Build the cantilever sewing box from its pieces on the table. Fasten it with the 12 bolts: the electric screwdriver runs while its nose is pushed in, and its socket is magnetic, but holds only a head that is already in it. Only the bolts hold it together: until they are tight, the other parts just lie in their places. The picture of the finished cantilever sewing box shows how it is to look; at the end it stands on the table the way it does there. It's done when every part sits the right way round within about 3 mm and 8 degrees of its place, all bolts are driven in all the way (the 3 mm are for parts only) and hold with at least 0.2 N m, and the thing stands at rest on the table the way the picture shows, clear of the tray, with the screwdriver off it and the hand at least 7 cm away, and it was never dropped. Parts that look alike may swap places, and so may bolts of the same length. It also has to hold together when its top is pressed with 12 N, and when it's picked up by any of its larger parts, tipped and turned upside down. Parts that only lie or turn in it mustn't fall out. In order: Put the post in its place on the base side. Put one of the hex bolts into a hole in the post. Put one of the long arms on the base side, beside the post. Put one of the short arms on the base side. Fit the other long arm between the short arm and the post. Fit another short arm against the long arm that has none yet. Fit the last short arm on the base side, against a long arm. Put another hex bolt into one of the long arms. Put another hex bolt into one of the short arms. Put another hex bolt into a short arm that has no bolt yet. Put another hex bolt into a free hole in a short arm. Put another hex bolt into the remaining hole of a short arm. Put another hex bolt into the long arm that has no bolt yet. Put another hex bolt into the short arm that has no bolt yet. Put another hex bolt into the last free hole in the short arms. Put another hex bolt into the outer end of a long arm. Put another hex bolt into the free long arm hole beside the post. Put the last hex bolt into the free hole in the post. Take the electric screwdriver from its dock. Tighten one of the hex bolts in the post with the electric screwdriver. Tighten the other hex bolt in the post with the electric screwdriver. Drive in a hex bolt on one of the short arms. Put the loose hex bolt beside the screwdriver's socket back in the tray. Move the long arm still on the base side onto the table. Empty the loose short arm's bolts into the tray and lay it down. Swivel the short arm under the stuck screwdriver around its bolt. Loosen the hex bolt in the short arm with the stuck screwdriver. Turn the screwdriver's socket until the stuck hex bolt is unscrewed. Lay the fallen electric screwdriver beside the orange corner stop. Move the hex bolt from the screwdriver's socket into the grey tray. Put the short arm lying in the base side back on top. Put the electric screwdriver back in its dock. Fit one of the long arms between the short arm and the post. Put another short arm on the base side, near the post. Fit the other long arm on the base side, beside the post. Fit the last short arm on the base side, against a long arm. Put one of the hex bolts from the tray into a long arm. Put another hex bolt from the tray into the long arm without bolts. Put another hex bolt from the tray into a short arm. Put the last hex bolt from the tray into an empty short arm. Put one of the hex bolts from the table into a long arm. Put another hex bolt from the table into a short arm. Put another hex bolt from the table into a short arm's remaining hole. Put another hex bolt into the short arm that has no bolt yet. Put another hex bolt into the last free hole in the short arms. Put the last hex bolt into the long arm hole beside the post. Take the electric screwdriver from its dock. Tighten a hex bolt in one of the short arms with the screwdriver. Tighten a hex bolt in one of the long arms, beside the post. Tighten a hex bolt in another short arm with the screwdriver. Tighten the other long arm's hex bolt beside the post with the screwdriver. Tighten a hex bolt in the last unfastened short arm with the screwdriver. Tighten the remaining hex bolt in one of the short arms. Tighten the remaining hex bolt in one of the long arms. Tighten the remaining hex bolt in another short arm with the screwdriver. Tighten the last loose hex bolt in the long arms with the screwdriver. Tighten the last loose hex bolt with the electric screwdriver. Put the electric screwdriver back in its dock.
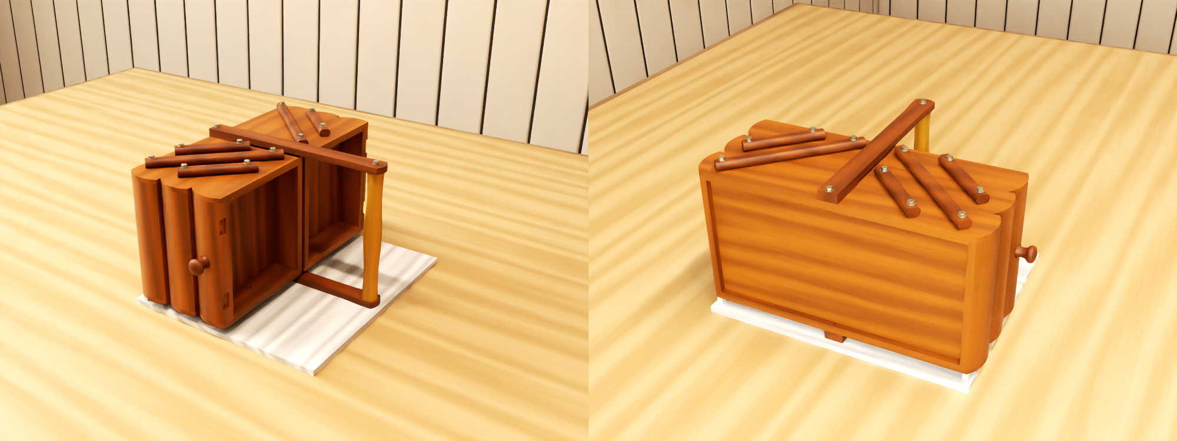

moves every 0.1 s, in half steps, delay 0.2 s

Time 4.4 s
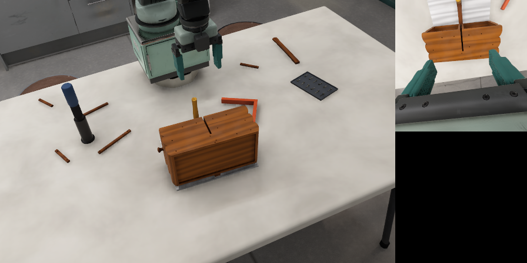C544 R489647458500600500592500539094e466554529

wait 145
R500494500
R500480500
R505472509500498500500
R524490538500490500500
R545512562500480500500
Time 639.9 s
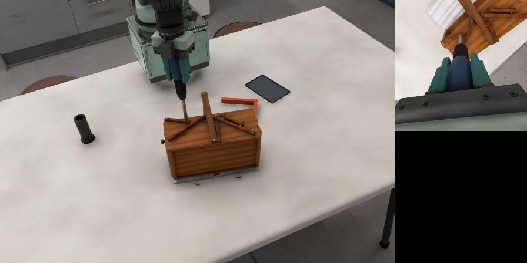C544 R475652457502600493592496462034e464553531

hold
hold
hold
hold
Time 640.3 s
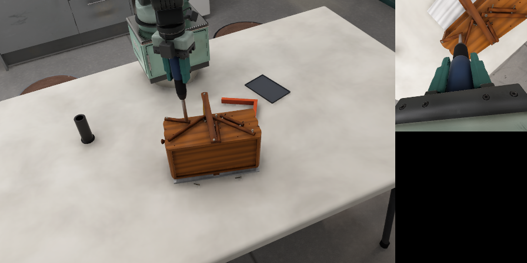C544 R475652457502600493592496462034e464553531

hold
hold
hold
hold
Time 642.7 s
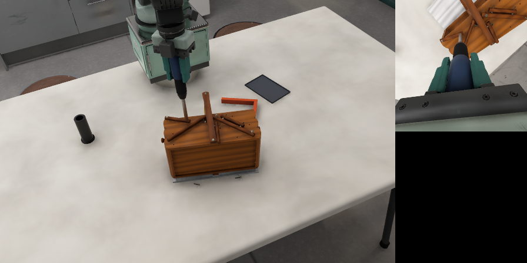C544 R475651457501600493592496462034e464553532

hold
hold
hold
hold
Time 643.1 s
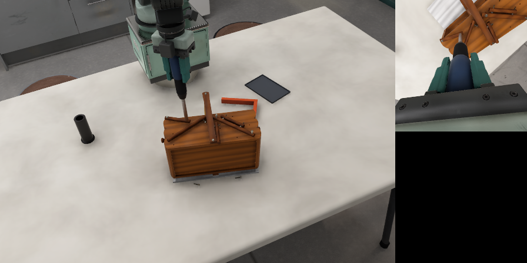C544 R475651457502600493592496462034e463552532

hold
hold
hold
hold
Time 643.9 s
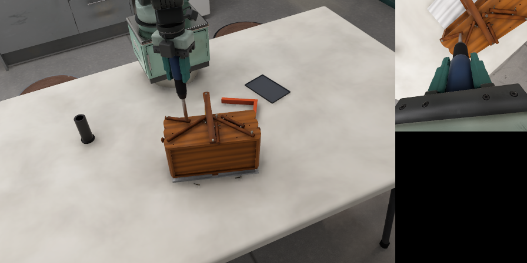C544 R475651457501600493592496462034e464553532

R501502499501492499500
R501502499500488497500
R501502499501484499500
R501504499501480499500
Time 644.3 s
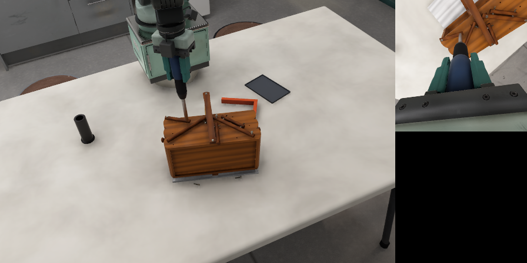C544 R475651457502600493594496466034e463552532

R501506501501472499500
R501504501501464499500
R501504499500460500500
R501504499500462500500
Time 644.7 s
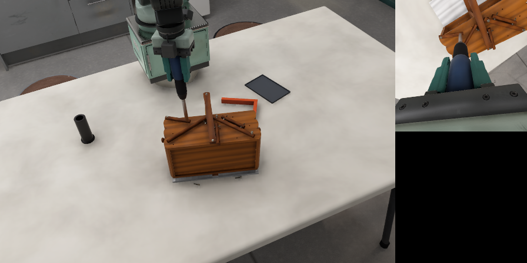C544 R476651457503600493599496483034e462552531

R501502499500462500500
R501502499500464500500
R501504499500476500500
hold
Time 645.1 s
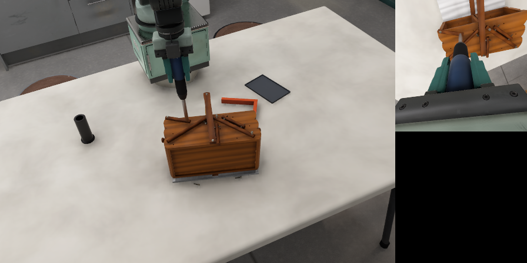C544 R476651457504600493600497508034e461552531

hold
R500502500
hold
hold
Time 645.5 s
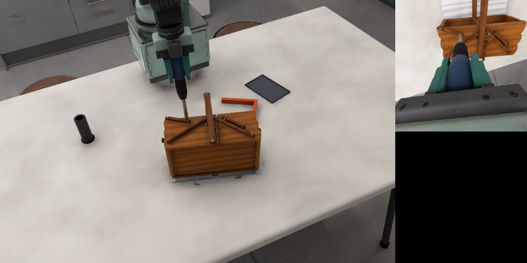C544 R476652457504600493598497519034e460552531

hold
hold
hold
hold
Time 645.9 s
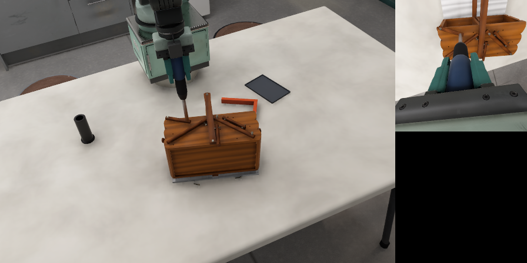C544 R476652457505600492598497519034e460552531

hold
hold
hold
hold
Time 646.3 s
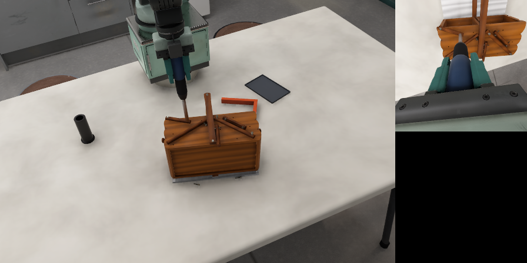C544 R476652457504600492598497519034e460552531

hold
hold
hold
hold
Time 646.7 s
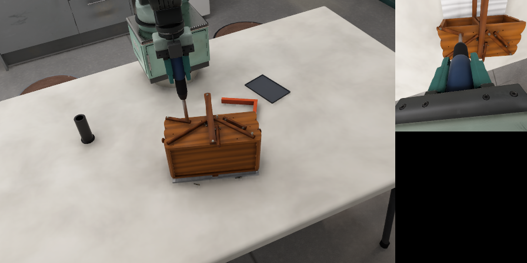C544 R476652457504600493598497519034e460552531

hold
hold
hold
hold
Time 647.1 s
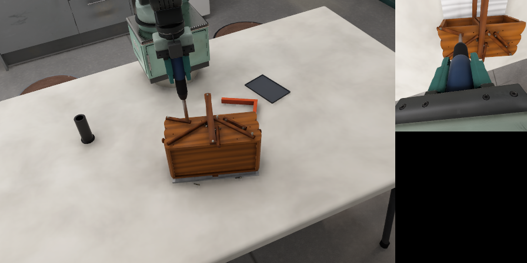C544 R476652457505600492598497519034e460552531

hold
hold
hold
hold
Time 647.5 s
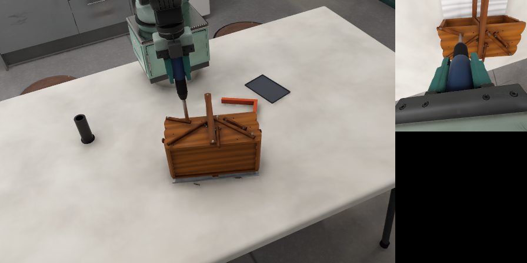C544 R476652457505600492598497519034e460552531

hold
hold
hold
hold
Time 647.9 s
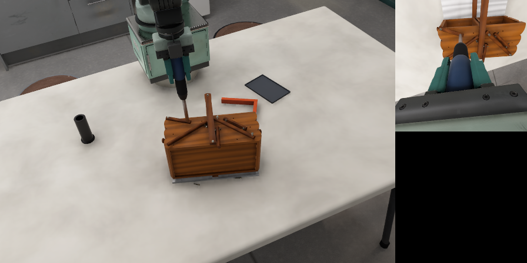C544 R476652457505600492598497519034e460552531

hold
hold
hold
hold
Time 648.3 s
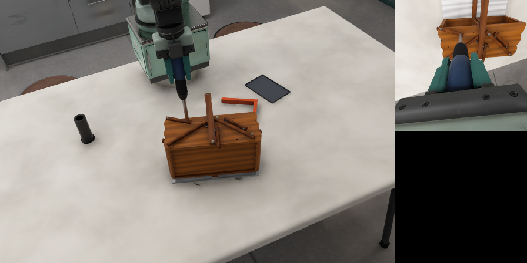C544 R476652457505600492598497519034e460552531

hold
hold
hold
hold
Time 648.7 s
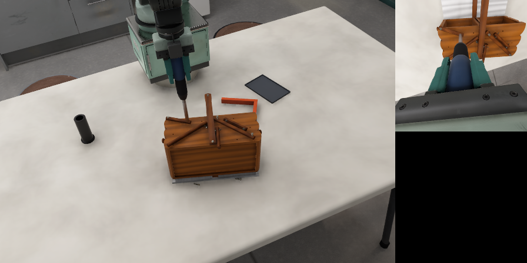C544 R476652457505600492598497519034e460552531

hold
hold
hold
hold
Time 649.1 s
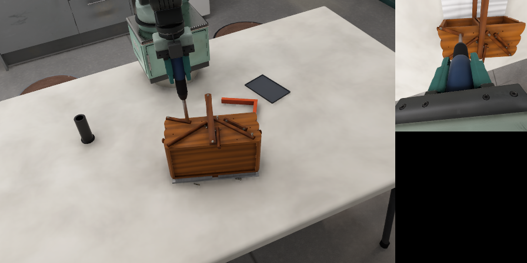C544 R476652457505600492598497519034e460552531

hold
hold
hold
hold
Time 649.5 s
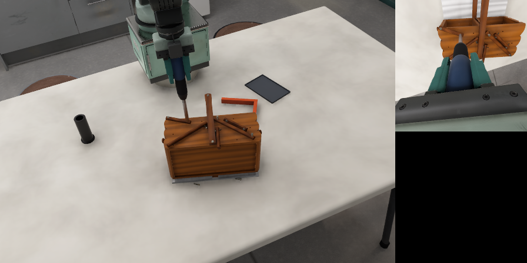C544 R476652457505600492598497519034e460552531

hold
hold
hold
hold
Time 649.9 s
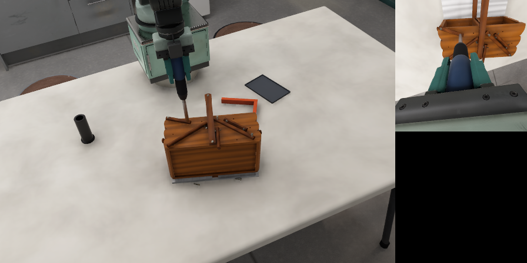C544 R476652457505600492598497519034e460552531

hold
hold
hold
hold
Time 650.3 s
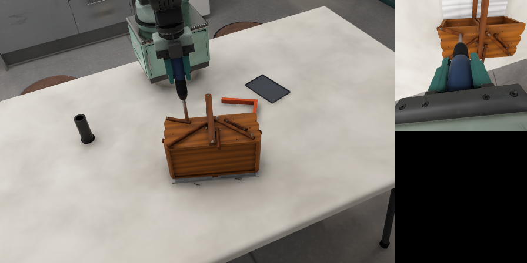C544 R476652457505600492598497519034e460552531

R499502499
R499502501
hold
hold
